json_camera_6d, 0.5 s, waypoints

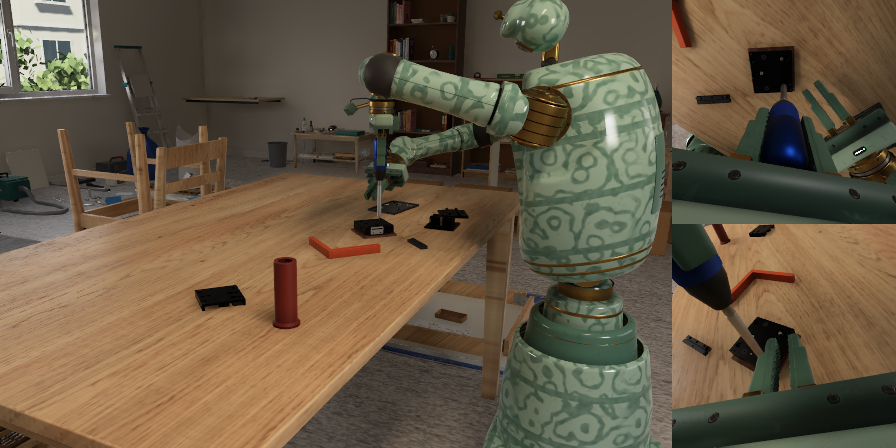R 97 -79 1677, -48 64 -60, -84 -13 53, 11. L 114 -167 1605, -1 97 25, -6 -25 97, 34. Base. Camera 427, 0 -97 -25
{"right": {"position": [0.097, -0.079, 1.677], "rotation": [-0.262, -0.760, -0.595, -0.837, -0.128, 0.532], "gripper": 0.011}, "left": {"position": [0.114, -0.167, 1.605], "rotation": [-0.998, 0.007, -0.063, -0.063, -0.249, 0.966], "gripper": 0.034}, "base": [0.000, 0.000, 0.000]}

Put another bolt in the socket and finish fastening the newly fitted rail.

{"right": {"position": [0.097, -0.080, 1.677], "rotation": [-0.267, -0.759, -0.593, -0.833, -0.127, 0.538], "gripper": 0.012}, "left": {"position": [0.116, -0.166, 1.604], "rotation": [-0.998, 0.008, -0.063, -0.063, -0.249, 0.966], "gripper": 0.000}, "base": [0.000, 0.000, 0.000]}
